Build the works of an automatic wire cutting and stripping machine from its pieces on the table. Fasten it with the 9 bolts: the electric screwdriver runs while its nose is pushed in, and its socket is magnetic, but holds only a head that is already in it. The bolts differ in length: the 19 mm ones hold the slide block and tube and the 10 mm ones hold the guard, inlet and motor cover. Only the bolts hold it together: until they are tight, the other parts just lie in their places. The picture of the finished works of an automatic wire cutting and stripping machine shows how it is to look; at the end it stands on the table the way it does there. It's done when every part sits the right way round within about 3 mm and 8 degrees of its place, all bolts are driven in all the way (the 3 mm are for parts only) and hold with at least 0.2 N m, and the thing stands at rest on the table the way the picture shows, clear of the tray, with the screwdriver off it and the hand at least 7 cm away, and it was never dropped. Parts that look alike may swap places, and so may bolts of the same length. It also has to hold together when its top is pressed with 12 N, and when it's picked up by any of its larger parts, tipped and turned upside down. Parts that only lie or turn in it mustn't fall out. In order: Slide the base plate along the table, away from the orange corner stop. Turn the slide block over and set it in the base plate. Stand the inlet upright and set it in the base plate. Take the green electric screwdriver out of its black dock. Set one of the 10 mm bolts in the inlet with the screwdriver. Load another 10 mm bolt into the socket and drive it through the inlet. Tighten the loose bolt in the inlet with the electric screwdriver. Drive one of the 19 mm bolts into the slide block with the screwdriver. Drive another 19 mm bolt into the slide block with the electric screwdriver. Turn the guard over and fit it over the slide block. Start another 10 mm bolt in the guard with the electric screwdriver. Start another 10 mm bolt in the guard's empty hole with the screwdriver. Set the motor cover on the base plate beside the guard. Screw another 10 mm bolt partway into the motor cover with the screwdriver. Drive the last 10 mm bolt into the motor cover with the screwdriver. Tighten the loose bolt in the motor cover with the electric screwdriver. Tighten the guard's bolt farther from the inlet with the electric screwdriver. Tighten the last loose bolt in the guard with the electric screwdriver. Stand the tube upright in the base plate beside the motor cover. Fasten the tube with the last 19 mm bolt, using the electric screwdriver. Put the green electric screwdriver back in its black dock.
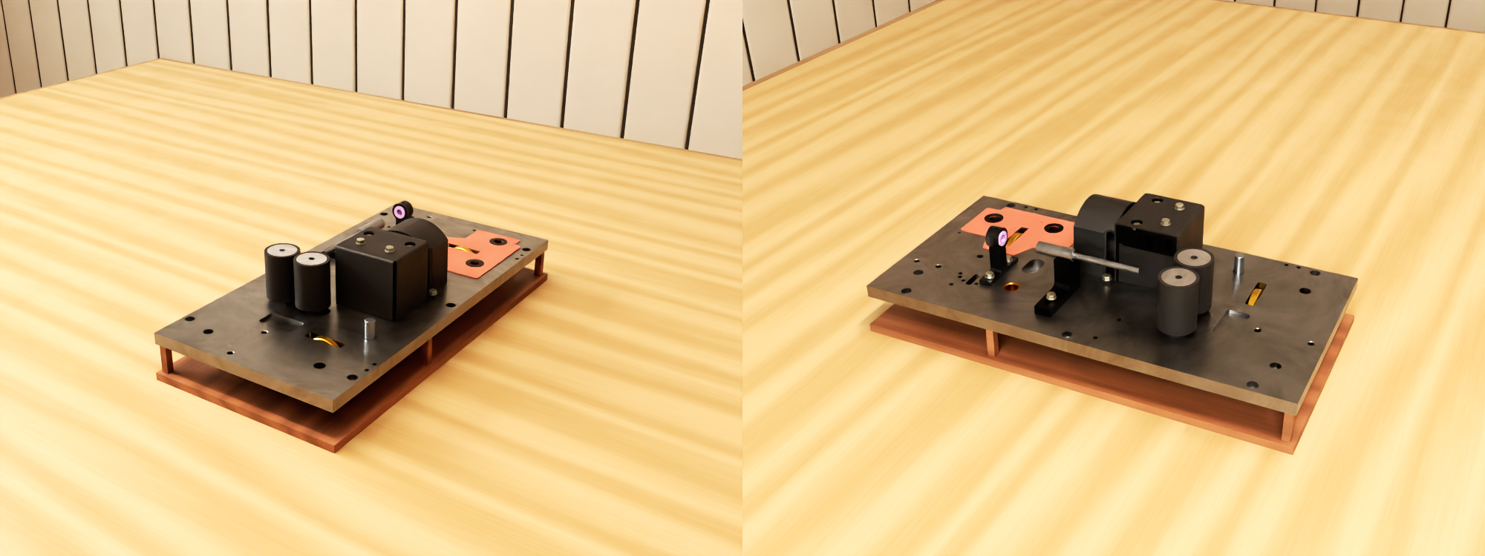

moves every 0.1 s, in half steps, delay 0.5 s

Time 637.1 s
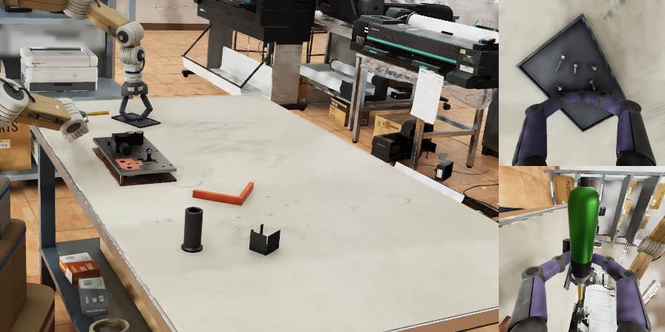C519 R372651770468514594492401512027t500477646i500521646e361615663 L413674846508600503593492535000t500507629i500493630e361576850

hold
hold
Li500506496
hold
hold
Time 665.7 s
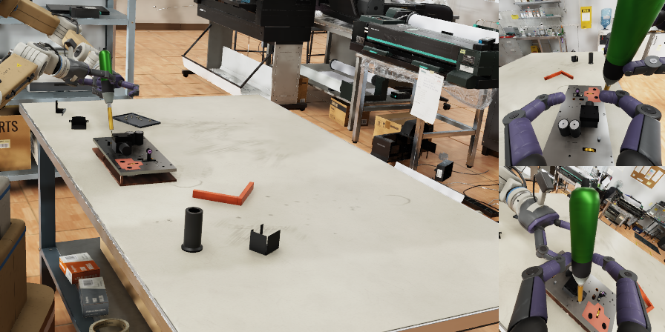C519 R409614739564534569577466446027t500478645i500522646e356610636 L417627750551518416415500448047t500532630i500469631e348602854

R514502499514514502500
R504502499
R499500498502502499500
hold
R497496500i500460479
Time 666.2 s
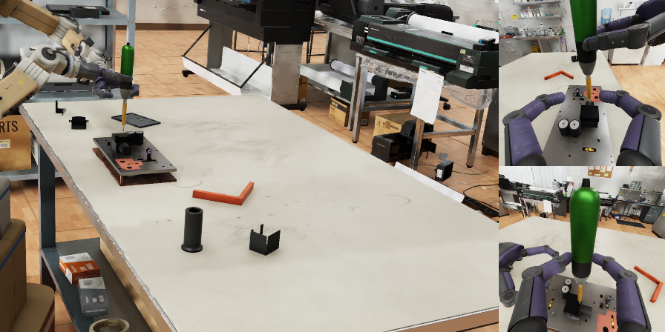C519 R422611737580523555558495419027t500478645i500522646e351622646 L417627750551518416415500448047t500532630i500469631e348602854

hold
hold
hold
hold
hold
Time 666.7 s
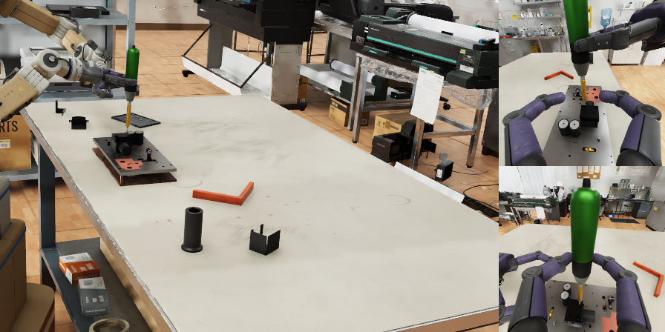C519 R424612737583520551552501415027t500479645i500522646e349624649 L417627750551518416415500448047t500532630i500469631e348602854

hold
hold
hold
hold
hold
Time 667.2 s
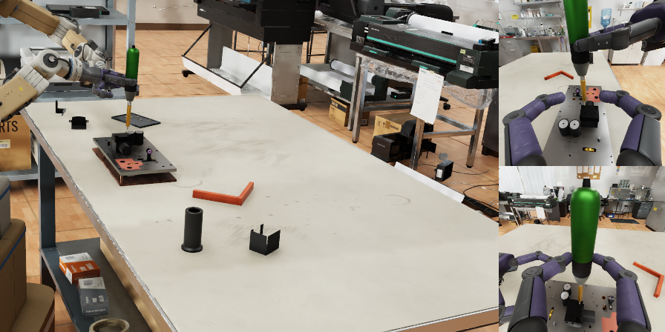C519 R424612737583520551552501415027t500479645i500522646e349624650 L417627750551518416415500448047t500532630i500469631e348602854

hold
hold
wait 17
Rt500527487
Ri500460478
hold
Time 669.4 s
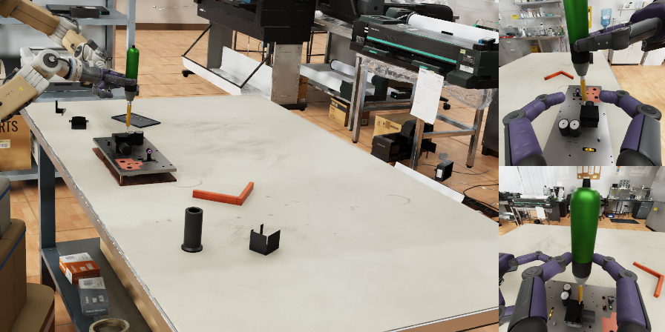C519 R424612737583520551552501415027t500479645i500522646e349624650 L417627750551518416415500448047t500532630i500469631e348602854

R497500500500500497500
R497504500
R498508501501500494500
R498510501
hold
R499500498
R499496498
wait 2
